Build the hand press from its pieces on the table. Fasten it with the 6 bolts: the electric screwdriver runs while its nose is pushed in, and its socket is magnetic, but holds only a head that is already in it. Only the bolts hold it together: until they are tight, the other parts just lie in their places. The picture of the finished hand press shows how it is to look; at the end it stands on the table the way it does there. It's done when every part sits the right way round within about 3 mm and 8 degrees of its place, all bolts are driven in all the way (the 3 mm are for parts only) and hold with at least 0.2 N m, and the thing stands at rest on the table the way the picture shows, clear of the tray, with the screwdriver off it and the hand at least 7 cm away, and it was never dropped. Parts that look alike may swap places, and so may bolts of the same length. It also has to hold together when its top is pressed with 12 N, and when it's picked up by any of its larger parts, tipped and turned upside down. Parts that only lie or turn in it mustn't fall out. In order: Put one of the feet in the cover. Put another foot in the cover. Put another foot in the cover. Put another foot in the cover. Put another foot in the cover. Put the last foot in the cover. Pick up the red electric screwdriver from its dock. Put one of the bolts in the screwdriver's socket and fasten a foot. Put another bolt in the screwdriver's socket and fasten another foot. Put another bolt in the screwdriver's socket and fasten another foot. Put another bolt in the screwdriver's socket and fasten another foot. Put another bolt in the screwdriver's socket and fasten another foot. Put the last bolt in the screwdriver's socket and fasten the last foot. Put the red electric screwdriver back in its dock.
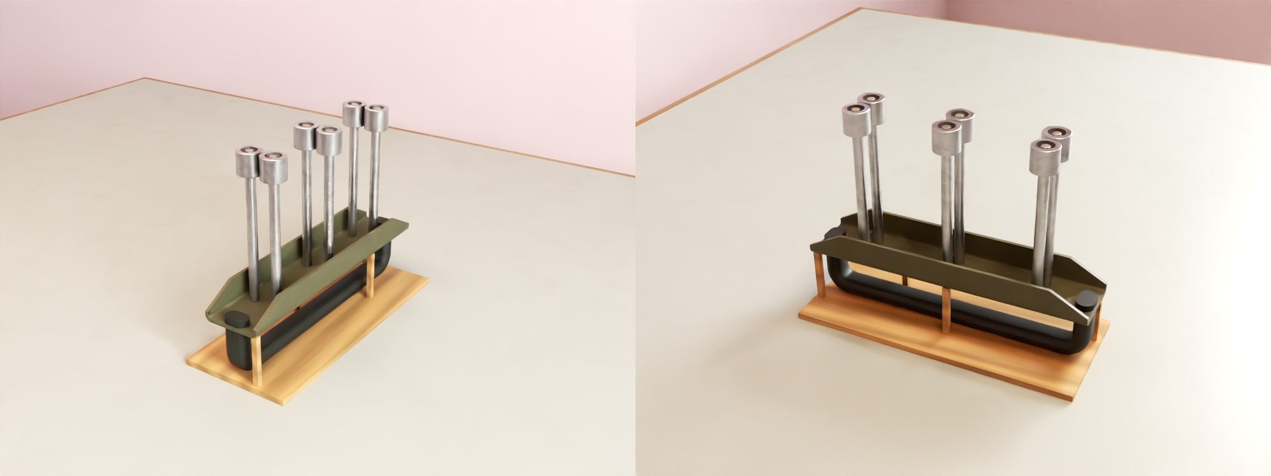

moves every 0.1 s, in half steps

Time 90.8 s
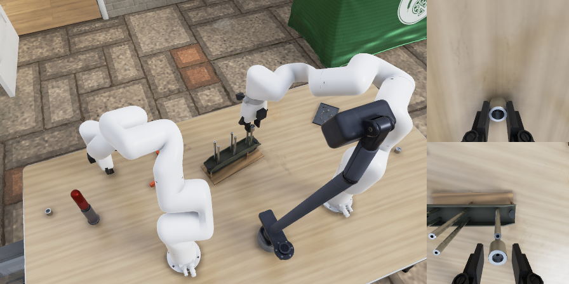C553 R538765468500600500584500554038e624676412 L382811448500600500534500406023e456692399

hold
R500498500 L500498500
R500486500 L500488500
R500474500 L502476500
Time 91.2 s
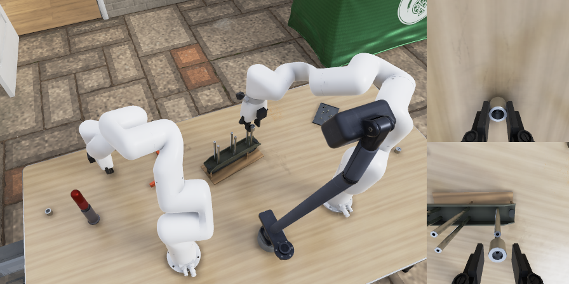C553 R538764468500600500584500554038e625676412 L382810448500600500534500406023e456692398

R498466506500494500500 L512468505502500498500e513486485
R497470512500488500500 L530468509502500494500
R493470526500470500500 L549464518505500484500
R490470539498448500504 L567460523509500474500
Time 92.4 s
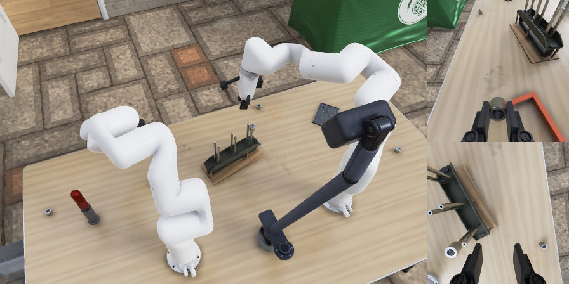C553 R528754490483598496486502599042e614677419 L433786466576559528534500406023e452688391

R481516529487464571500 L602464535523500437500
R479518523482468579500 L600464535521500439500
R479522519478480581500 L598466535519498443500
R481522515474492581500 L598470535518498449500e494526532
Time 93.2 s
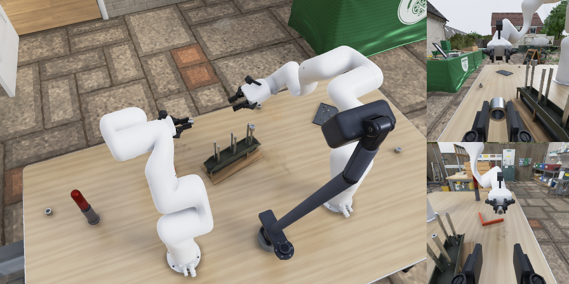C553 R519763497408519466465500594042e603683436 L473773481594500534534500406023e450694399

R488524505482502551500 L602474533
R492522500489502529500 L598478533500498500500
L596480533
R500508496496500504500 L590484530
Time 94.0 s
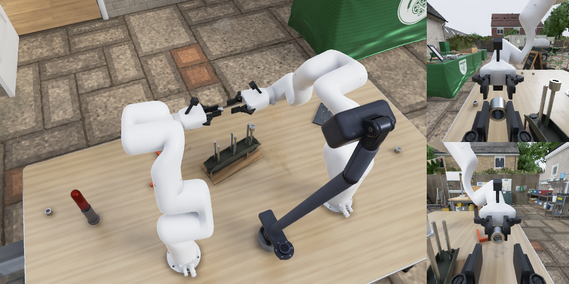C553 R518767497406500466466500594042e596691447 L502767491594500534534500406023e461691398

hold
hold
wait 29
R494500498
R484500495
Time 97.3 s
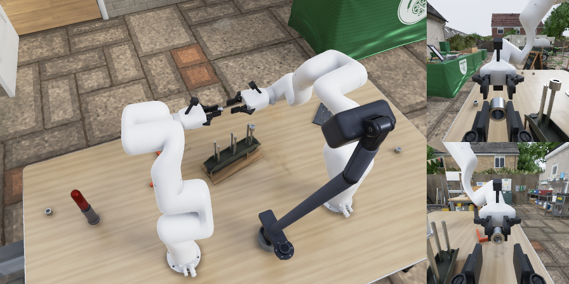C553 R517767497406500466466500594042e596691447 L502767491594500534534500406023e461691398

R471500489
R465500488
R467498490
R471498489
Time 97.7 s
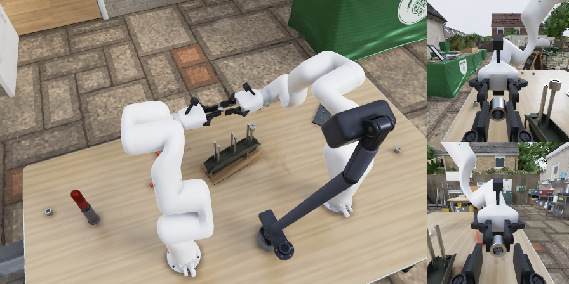C553 R510767494406500466466500594042e595691446 L502767491594500534534500406023e461691398

R482500493
R492500498
hold
R500500500500500500460
R500500500500500500460
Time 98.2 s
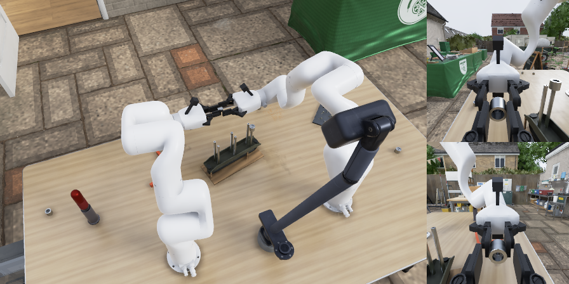C553 R508767494406500466466500594042e594691445 L502767491594500535535500406023e461691398

R500500500500500500460
hold
R500500500500500500467
hold
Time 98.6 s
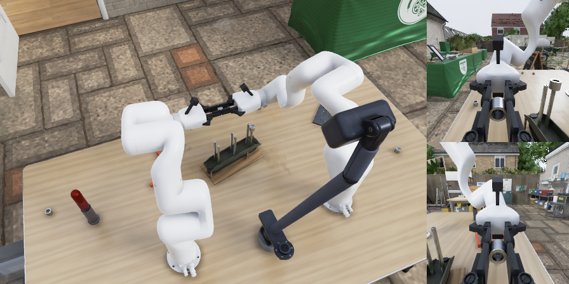C553 R508767494406500466466500594024e594691445 L502767491594500535535500406023e461691398

hold
hold
hold
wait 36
L500500500500500500519
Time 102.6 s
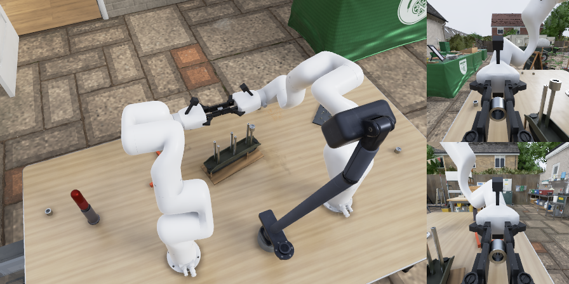C553 R508767494406500466466500594023e594691445 L502767491594500534534500406023e461691398

hold
hold
hold
hold
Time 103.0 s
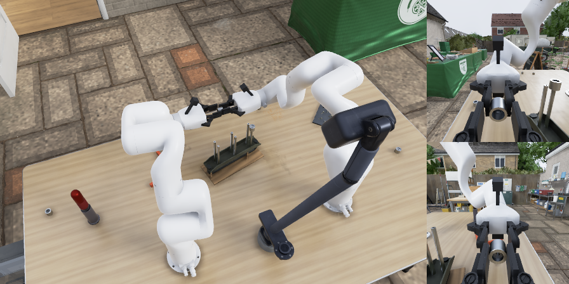C553 R508767494406500466466500594023e594691445 L502767491594500534534500406042e461691398

hold
hold
R510500504 L490500494
R518498505 L476500491
R522492507502500494500 L466496492
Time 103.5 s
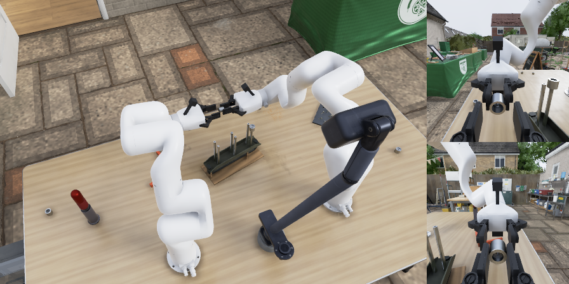C553 R511767495406500466466500594023e595691445 L499767490594500535535500406042e460690397

R516486503505500486500 L466492492
R518480497512500467500 L453492490498500504500
R523480489517498447500 L437496487496500510500
R527478487525498429500 L419498486493500522500
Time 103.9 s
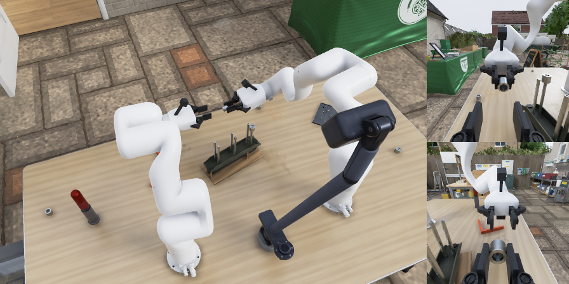C553 R515763494409523466465501594023e602684436 L489766488594504535535500406042e458689395

R531484480528500419500 L409504482488500533500
R531482478532500414500 L399508477486500543500
R529480481532500416500 L395514473482500549500
R523482481529502427500 L396514471481502553500
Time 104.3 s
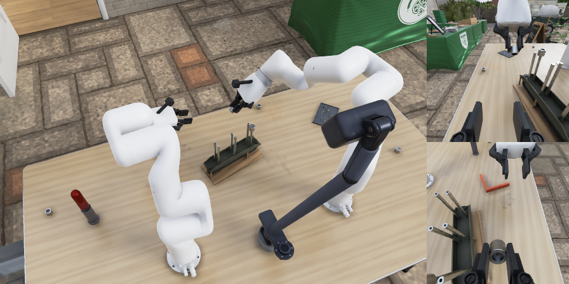C553 R521761490434571475466502594023e615677421 L471767484589529534535500406042e457685387

R519486483523506437500 L396518469481502555500
R519490481517522443500 L396520467479502559500
R517490479511542445500 L398518465477502561500
R517490479508558450500 L398514465479500561500
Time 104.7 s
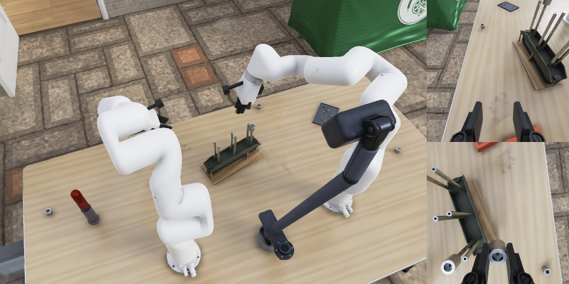C553 R526757485475597495482501598023e617676417 L446771475566571524535500406042e458681380

R519492477502568452500 L394518461479500561500
R519492479498570466500 L400518461479502557500
R517494477495570482500 L400518459479502555500
R517494475498576492500 L400518457481500553500
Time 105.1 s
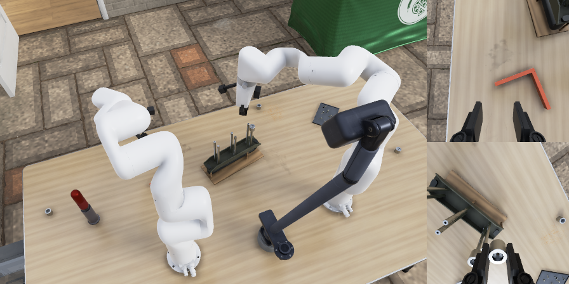C553 R529756481498600501527500596023e615677417 L426775468536592513535500406042e460680376

R517494471498584498500 L402520455482500549500
R515498469500576500500 L404522453486502539500e504500500
R517500473500564500500 L406522450489502529500
R511506477498540498500 L408520450495500516500
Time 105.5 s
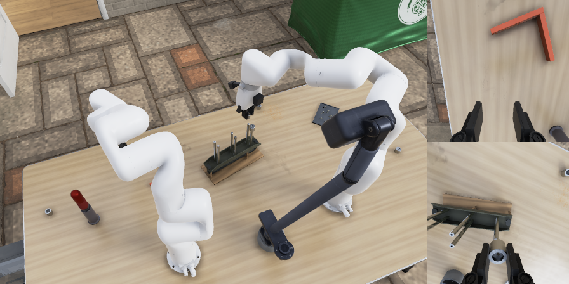C553 R533755476499600500575500566023e620676414 L404779457505600502535500406042e460680376

R507510488498522498500 L410520450498500508500
R504508494 L411520448
L413520448
L411520444
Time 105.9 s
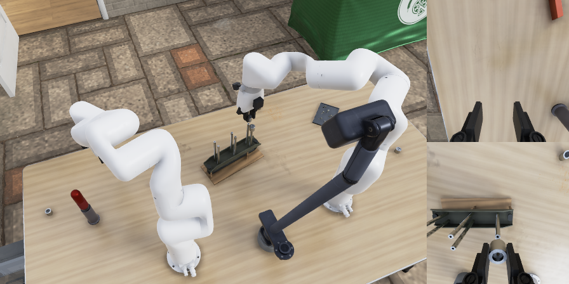C553 R534756473500600499584500554023e621676414 L382783445500600501534501406042e456681379

L413520442
L413520440
L415520440500500500500e469520526
L415522438
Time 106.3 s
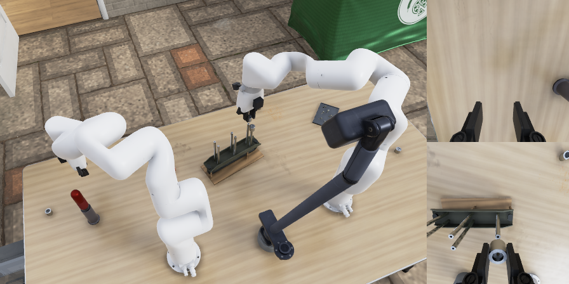C553 R534756473500600499584500554023e621676414 L363788432500600501535500406042e449685383

L417524438
L417524434
L419524436
L423524434
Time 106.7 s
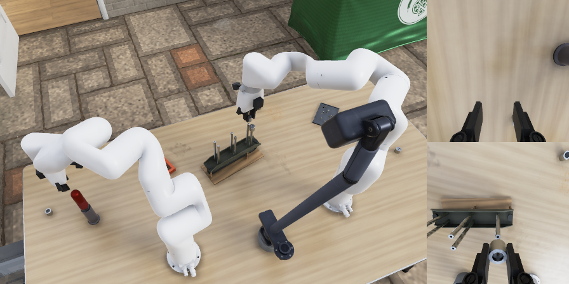C553 R534756473500600499584500554023e621676414 L345793418501600500534500406042e439691387

L423526430
L431528431
L439526439
L456524452e468526502
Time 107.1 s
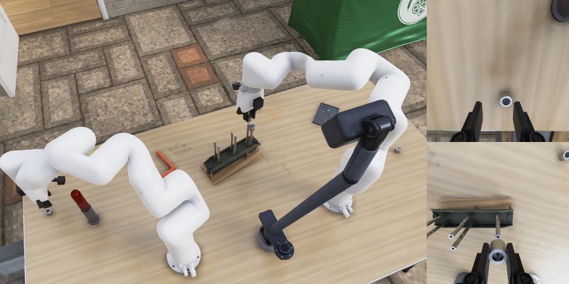C553 R534756473500600499584500554023e621676414 L331798405500600500534500406042e427697386

L476520469
L490512490
L496504494
hold
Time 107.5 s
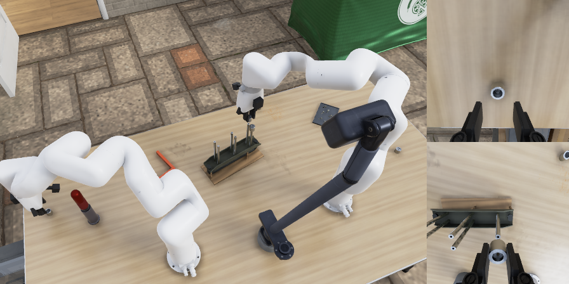C553 R534756473500600499584500555023e621676414 L326802398500600500535500406042e425700387

hold
hold
hold
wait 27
R500504500
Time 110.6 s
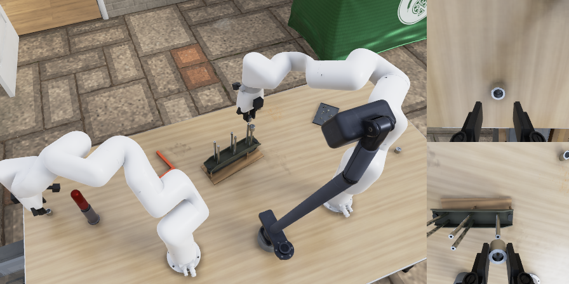C553 R534756473500600499584500554023e621676414 L327802399500600501535501406042e425700387

R500510500
R500512500500502500500
R500512500
R500510500
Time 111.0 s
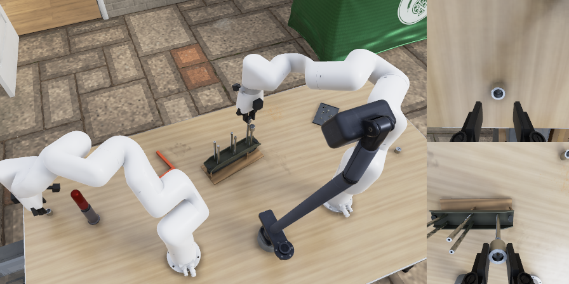C553 R534758473500600499584500554023e621676414 L327802399500600501535501406042e425700387

R502512500
R500510500
R500512500
R500512500
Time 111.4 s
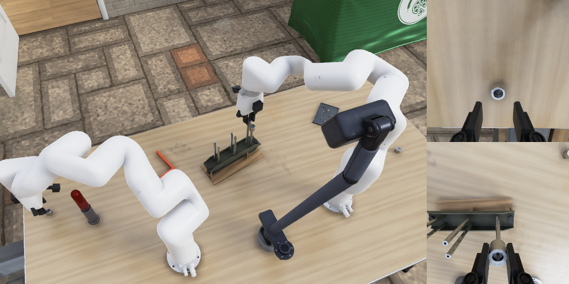C553 R534761473500600499584500554023e620676414 L327802399500600501535501406042e425700387

R500512500
R500512500
R500512500
R500510500
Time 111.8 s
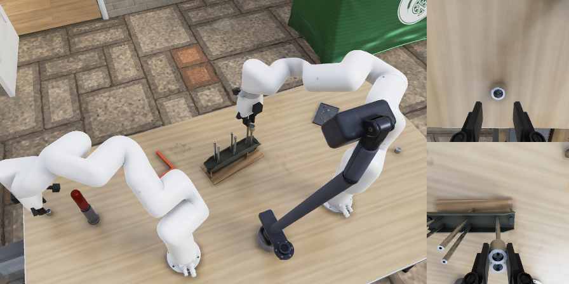C553 R534764473500600499584500554023e619676414 L327802399500600501535501406042e425700387

R500510500
R500508500
R500508500
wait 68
R500504500500500500515
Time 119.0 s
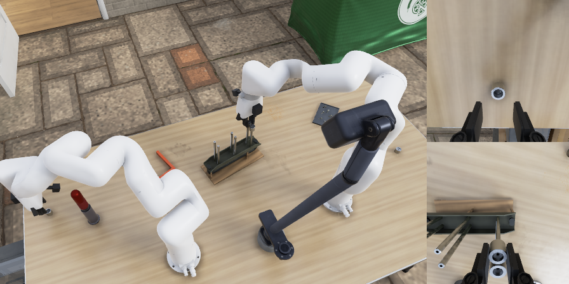C553 R534765473500600499584500554023e619676414 L327802399500600501535501406042e425700387

hold
hold
hold
hold
